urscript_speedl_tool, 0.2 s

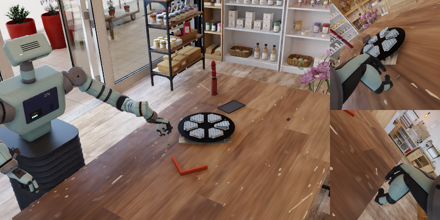R -570 856 974, 1 100 1, 89 0 -45, 18, tips 14 18 91, 14 60 92, 5 36 62. L -60 951 1462, 13 97 -22, -79 -3 -61, 5, tips 15 -27 90, 15 -53 91, 5 -37 62. Base. Camera 1007, -3 48 88, 100 7 0

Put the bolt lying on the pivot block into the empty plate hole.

speedl(in_tool([0.000, 0.000, 0.000, 0.00, 0.00, 0.00]), a=5) # right
rq_move(198) # right
set_thumb([0.000, 0.000, 0.000]) # right
set_index([0.000, 0.000, 0.000]) # right
set_middle([0.000, 0.000, 0.000]) # right
speedl(in_tool([-0.008, -0.015, 0.075, 0.02, -0.01, -0.05]), a=5) # left
rq_move(237) # left
set_thumb([0.000, 0.000, 0.000]) # left
set_index([0.000, 0.000, 0.000]) # left
set_middle([0.000, 0.000, 0.000]) # left
set_base([0.000, 0.000, 0.00])
